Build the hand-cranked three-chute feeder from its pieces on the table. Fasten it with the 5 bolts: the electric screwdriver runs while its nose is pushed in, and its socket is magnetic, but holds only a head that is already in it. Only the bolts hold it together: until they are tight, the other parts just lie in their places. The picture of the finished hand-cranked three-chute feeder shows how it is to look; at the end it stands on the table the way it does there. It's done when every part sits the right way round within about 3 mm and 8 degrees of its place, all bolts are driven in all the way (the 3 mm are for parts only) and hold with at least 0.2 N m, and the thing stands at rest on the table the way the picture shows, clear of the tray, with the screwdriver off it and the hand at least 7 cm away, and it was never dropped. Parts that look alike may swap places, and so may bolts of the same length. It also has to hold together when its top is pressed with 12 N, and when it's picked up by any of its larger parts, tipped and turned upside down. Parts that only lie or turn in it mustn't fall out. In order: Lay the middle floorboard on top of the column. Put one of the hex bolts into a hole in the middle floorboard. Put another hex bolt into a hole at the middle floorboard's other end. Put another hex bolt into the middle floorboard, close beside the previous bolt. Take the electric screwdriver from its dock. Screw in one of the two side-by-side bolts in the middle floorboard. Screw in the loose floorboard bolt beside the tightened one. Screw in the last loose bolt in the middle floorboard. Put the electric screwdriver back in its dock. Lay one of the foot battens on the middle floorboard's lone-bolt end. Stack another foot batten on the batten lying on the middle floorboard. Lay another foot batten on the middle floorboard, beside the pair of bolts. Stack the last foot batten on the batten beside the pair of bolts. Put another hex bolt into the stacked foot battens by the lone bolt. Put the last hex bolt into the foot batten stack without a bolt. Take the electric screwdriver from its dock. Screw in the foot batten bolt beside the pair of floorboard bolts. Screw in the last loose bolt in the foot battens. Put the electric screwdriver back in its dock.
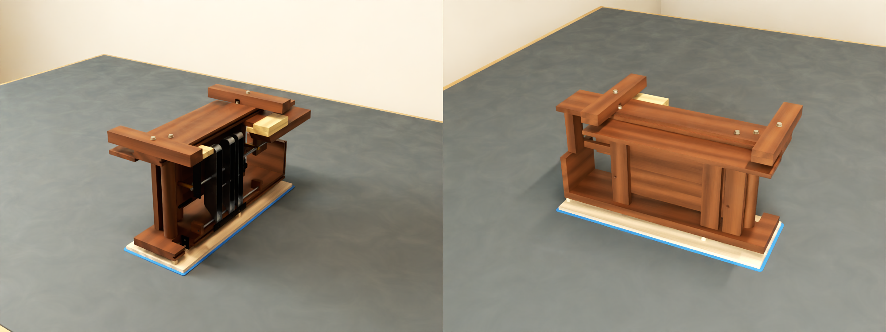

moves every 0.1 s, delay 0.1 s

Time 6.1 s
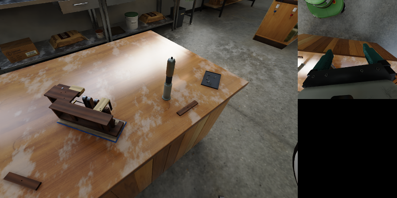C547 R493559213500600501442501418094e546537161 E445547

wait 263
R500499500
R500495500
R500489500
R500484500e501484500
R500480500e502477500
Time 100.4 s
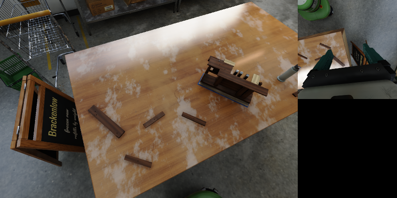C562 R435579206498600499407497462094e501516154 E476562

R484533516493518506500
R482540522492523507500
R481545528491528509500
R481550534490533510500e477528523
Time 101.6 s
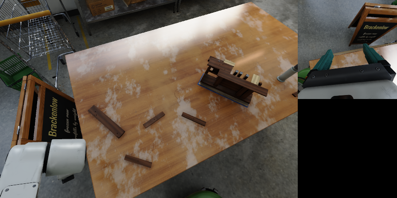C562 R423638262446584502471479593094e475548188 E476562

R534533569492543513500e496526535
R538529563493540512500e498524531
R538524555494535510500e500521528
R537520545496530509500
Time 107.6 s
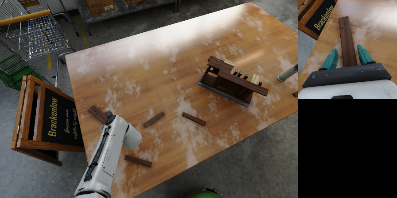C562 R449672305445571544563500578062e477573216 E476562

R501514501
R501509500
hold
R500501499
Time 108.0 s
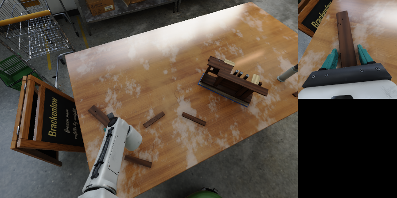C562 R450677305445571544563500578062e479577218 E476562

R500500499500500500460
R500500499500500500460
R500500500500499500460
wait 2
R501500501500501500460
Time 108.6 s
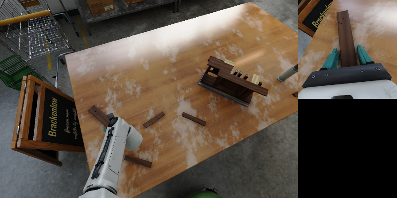C562 R449677305445571544562500578054e480578218 E476562

R501500500500500500460
R501500500501500500490
R500500500500500500490
R500500500500500500490
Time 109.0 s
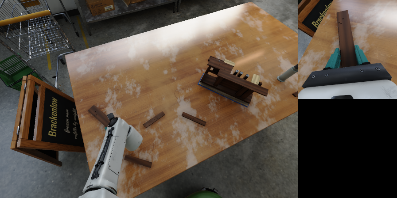C562 R450677305445571544562500578046e480578218 E476562

hold
hold
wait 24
R500497500
R500492499
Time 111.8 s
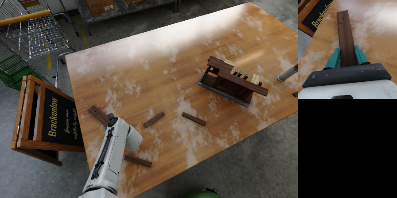C562 R450677305445571544563500578046e479578218 E476562

R500484499499499499500
R500478500498497498500
R498478500497494495500
R498481499495491492500
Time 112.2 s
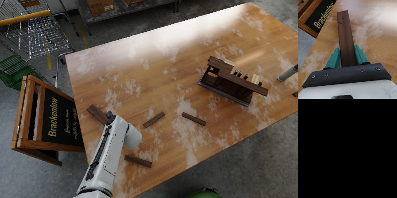C562 R449671305445572542561500579046e477573217 E476562

R496480498494487489500
R496477497492483487500
R495475497492481484500
R496474497493480482500
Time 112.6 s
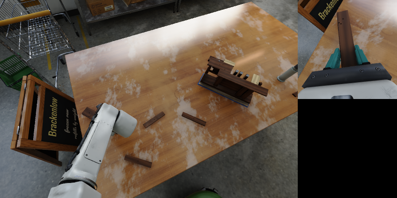C562 R448663304451583525545499589046e471564222 E476562

R496474498494480482500
R498475499496480482500
R498474500497479480500
R499473500499478478500
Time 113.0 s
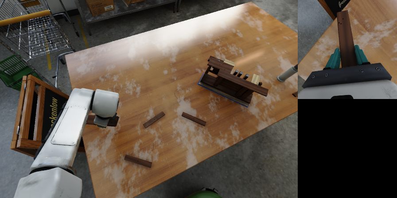C562 R446652303470595506517499599046e468558226 E476562

R498474502501476477500
R498476503503474475500
R497480505505473474500
R497484507508472475500
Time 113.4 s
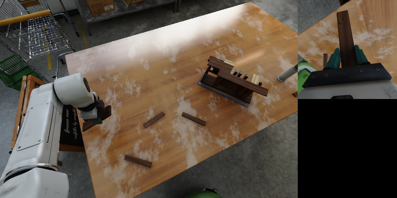C562 R446641304503600502481499598046e469558228 E476562

R497489507510474478500
R496493506510477480500
R495495505511479483500
R495497506512479485500
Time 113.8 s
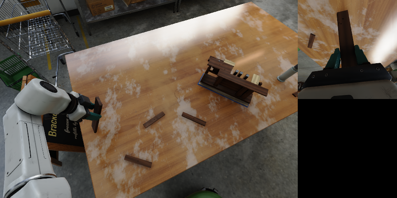C562 R444636306533592521446500584046e471565228 E476562

R495497506512481487500
R495498506512483489500
R496499505511485491500
R496502503509488493500e508513492
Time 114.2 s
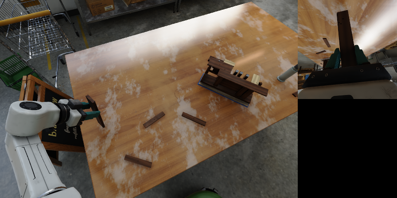C562 R442634309540578547424500565046e476573224 E476562

R497505502506492496500
R499508501503496498500
R500508501
R500506500
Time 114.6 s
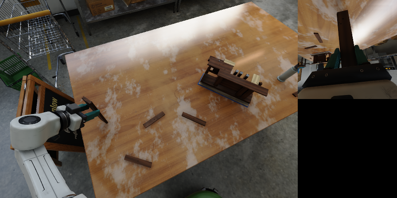C562 R441637310539570559416500555046e479578222 E476562

hold
hold
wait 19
R500500500
R500501500
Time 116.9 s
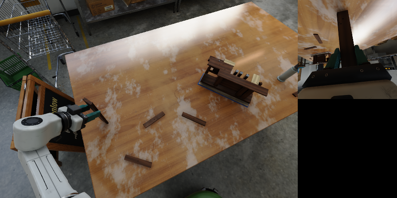C562 R441638310539570559416500555046e479578223 E476562

R500501500
R500501500
R500501500
R501501500
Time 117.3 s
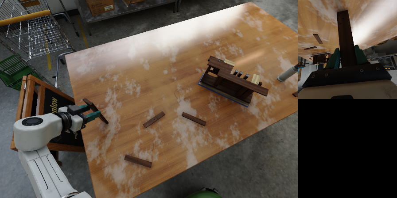C562 R441639310539570559416500555046e479578224 E476562

hold
R500501500
hold
R500499500
